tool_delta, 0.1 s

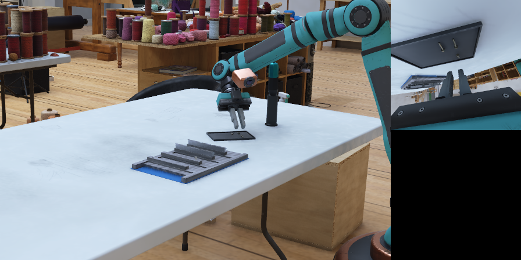R 163 522 2120, 19 66 -73, 97 0 25, 13. Base. Camera 572, 1 25 97, 100 -2 0

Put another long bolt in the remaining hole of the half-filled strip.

R524514501495492497500 B500500500
